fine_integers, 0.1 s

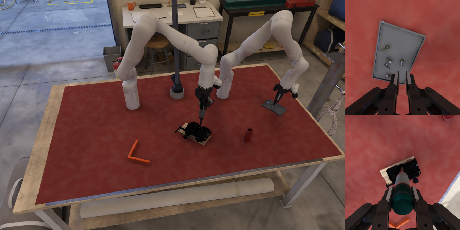R 392 66 245, 0 0 -100, 94 34 0, 34. L 264 621 71, -8 -10 -99, 76 -65 0, 12. Camera 1264 -256 1093, -69 12 -71, 17 98 0
39217,6634,24487,18036,25717,83,3358,26371,62120,7088,27991,12899,-1717,1200

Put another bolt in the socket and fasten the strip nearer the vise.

39116,6651,25387,18030,25716,114,30,26018,61874,4088,28033,12859,-1657,1200
